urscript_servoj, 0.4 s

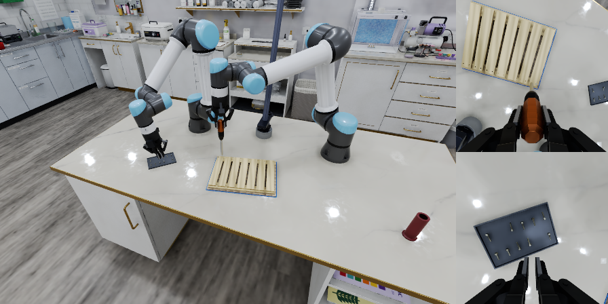R joints -23 3 129 125 85 -49, 474 -424 73, -8 14 -99, -42 89 16, 10. L joints 52 17 88 105 90 -98, 327 -138 233, 1 -1 -100, 49 -87 1, 29. Camera 1223 292 805, -73 -32 -60, -39 92 -3
servoj([-0.3983, 0.0605, 2.2485, 2.1730, 1.4775, -0.8504]) # right
rq_move(225) # right
servoj([0.9082, 0.2898, 1.5356, 1.8406, 1.5774, -1.7159]) # left
rq_move(169) # left

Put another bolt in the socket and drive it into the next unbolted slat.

servoj([-0.3872, 0.1146, 2.2860, 2.3958, 1.5714, -1.1135]) # right
servoj([0.9082, 0.2886, 1.5347, 1.8394, 1.5769, -1.7160]) # left
rq_move(225) # left
